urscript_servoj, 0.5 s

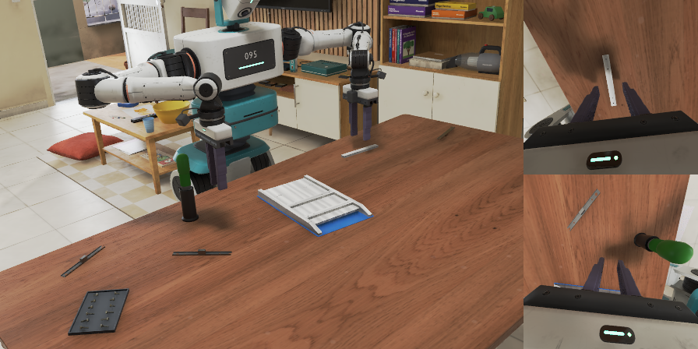R joints 104 71 -101 117 -86 89 -35, 390 -330 128, 0 0 -100, -99 17 0, 32. L joints 71 83 -79 134 83 -86 -47, 310 324 66, 0 0 -100, 99 -14 0, 56. Torso joints 301. Base. Camera 1553 -1097 722, -73 57 -39, 64 77 -7
servoj([1.8071, 1.2476, -1.7704, 2.0450, -1.4934, 1.5596, -0.6147]) # right
rq_move(192) # right
servoj([1.2327, 1.4412, -1.3796, 2.3380, 1.4421, -1.4927, -0.8164]) # left
rq_move(144) # left
set_torso([0.301])
set_base([0.000, 0.000, 0.0000])

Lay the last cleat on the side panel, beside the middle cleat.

servoj([1.8069, 1.2475, -1.7703, 2.0442, -1.4928, 1.5595, -0.6158]) # right
servoj([1.1869, 1.4319, -1.4088, 2.3300, 1.3840, -1.4447, -0.8085]) # left
rq_move(188) # left
set_base([0.000, 0.000, -0.0001])
